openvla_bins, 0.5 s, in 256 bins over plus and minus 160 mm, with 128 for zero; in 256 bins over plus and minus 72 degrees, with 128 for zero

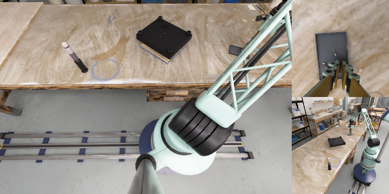R 760 -369 863, 1 42 91, 58 -74 34, 6. Base. Head -26 65. Camera 653, 0 -42 -91

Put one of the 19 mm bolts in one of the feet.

102 114 104 125 127 149 9 128 128 128 128 128
